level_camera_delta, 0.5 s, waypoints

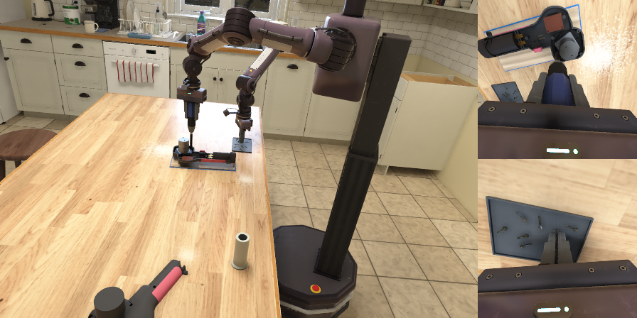R 76 710 1482, 0 100 0, -26 0 96, 2. L -149 528 1295, 1 100 3, -96 0 28, 32. Base. Camera 725, 4 48 87, 100 -9 0

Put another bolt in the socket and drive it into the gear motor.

R501502500500500500498 L501510499500500500468 B500500500
